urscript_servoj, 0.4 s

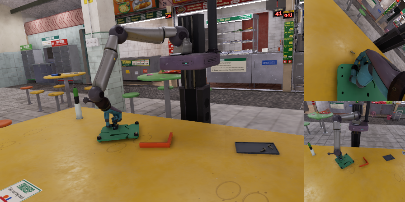R joints 35 85 24 67 134 -74 -4, 446 -222 14, 0 1 -100, -99 -17 0, 7, tips 18 31 106, 18 61 108, 6 44 71, -10 41 62, -21 39 57. Torso joints 814. Base. Camera 1289 724 421, -77 -60 -22, -60 80 -8
servoj([0.6189, 1.4774, 0.4225, 1.1711, 2.3302, -1.2838, -0.0701])
rq_move(237)
set_thumb([0.018, 0.031, 0.106])
set_index([0.018, 0.061, 0.108])
set_middle([0.006, 0.044, 0.071])
set_ring([-0.010, 0.041, 0.062])
set_little([-0.021, 0.039, 0.057])
set_torso([0.814])
set_base([0.000, 0.000, 0.0000])

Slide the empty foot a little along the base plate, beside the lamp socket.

servoj([0.6097, 1.4920, 0.4279, 1.1229, 2.3340, -1.3090, -0.0874])
rq_move(243)
set_thumb([0.018, 0.032, 0.105])
set_index([0.018, 0.058, 0.107])
set_ring([-0.010, 0.041, 0.063])
